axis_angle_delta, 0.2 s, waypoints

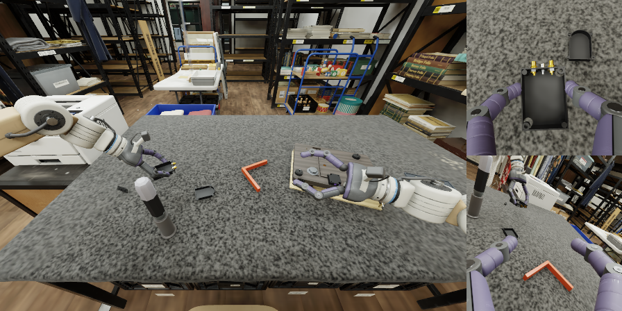R 417 -184 970, 46 88 -8, 81 -38 45, 66, tips 0 -41 146, 0 41 146. L 527 244 872, 28 -54 -79, -92 -38 -7, 48, tips 0 32 146, 0 -33 146. Base. Head 0 39. Camera 121 -1 1256, 78 0 -63, 0 -100 0

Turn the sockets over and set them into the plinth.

right position: -0.2 0.9 0.5; rotation: -0.45 -0.88 0.19 14.7; gripper: 6.7; thumb: 0.0 0.0 0.0
left position: -1.0 -1.8 1.2; rotation: -0.53 -0.56 -0.64 6.6; gripper: 3.3; thumb: 0.0 -2.2 -0.7; index: 0.0 3.4 -1.1
base: 0.0 0.0 0.0
